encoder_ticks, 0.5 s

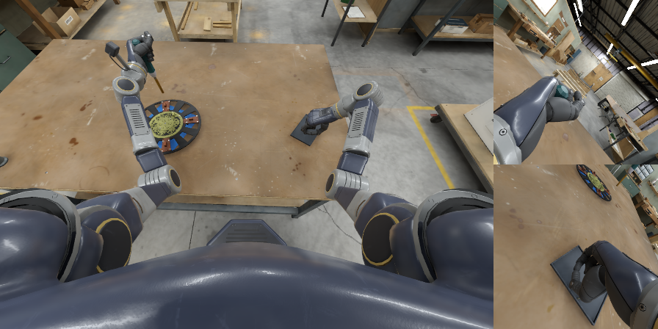R joints 24 41 -5 63 41 -106 -89, 525 -271 774, 0 0 -100, 19 98 0, 0, tips 18 41 105, 19 53 107, 7 45 63, -10 43 56, -22 42 51. L joints 15 41 9 66 60 -29 22, 748 321 1021, 77 -63 -2, -63 -77 -13, 0, tips 34 -65 103, 20 -41 65, 6 -39 66, -9 -34 61, -22 -33 59. Torso joints 511. Base. Head 0 64. Camera 97 0 1351, 44 0 -90, 0 -100 0
2327,2516,1992,2762,2519,838,1038,0,18,41,105,19,53,107,7,45,63,-10,43,56,-22,42,51,2214,2514,2154,2801,2730,1720,2299,0,34,-65,103,20,-41,65,6,-39,66,-9,-34,61,-22,-33,59,511,0,0,2048,2049,2772

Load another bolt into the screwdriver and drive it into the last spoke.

2325,2515,1998,2788,2522,830,1058,0,19,54,97,21,41,98,7,45,63,-10,44,55,-22,42,51,2211,2510,2154,2814,2712,1711,2318,0,34,-67,100,21,-46,56,5,-45,56,-11,-45,55,-22,-40,51,511,0,0,2048,2047,2772
